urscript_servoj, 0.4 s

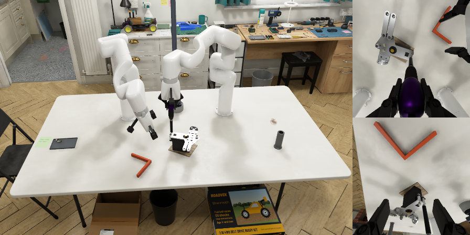R joints -46 6 62 120 14 59 78, 497 -160 955, -10 27 -96, -94 -35 0, 80. L joints 36 6 12 98 -1 75 -132, 402 -50 1058, 0 -1 -100, 0 -100 1, 35. Camera 1769 -90 1938, -82 4 -58, 6 100 -2
servoj([-0.8039, 0.1063, 1.0750, 2.0983, 0.2358, 1.0238, 1.3644]) # right
rq_move(26) # right
servoj([0.6348, 0.1053, 0.2099, 1.7187, -0.0098, 1.3126, -2.2972]) # left
rq_move(153) # left

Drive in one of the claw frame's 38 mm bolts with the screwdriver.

servoj([-0.8039, 0.1073, 1.0748, 2.0980, 0.2359, 1.0241, 1.3643]) # right
servoj([0.6337, 0.1029, 0.2106, 1.7445, -0.0066, 1.2939, -2.2984]) # left
rq_move(255) # left
